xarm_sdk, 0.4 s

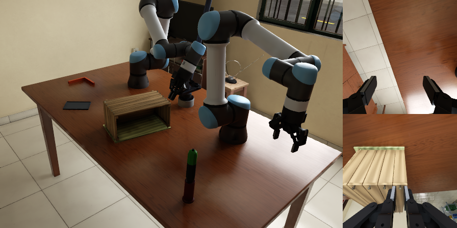R 250 139 952, 50 -10 -86, 21 98 0, 14. L 284 787 1023, -1 -1 -100, -26 -97 1, 84. Camera 1223 1163 1638, -60 -63 -49, -74 67 4
right.set_servo_cartesian([250.1, 138.7, 952.5, 179.8, 30.4, 168.1])
right.set_gripper_position(140)
left.set_servo_cartesian([283.9, 786.6, 1022.8, 179.5, 0.3, -15.2])
left.set_gripper_position(832)

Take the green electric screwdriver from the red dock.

right.set_servo_cartesian([266.8, 118.4, 971.5, 172.9, 22.4, 155.8])
left.set_servo_cartesian([334.6, 751.3, 1031.6, 179.5, 0.4, -31.4])
left.set_gripper_position(783)
